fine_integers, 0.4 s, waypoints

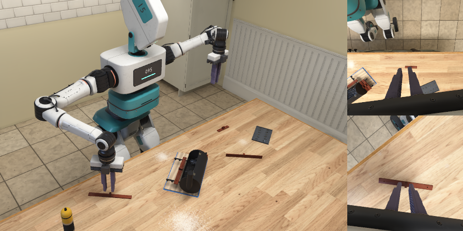R 386 -471 46, 0 -1 -100, 78 62 -1, 22. L 369 288 296, 0 0 -100, 0 100 0, 18. Base. Camera 1204 -1067 1094, -53 65 -55, 75 66 6
38616,-47090,4615,13642,28296,-97,2221,36887,28800,29599,-71,31385,-32,1757,0,0,0

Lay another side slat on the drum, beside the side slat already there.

38732,-46771,1984,13659,28280,-104,2221,36911,28800,29611,-84,31369,-29,1757,0,-4,-2
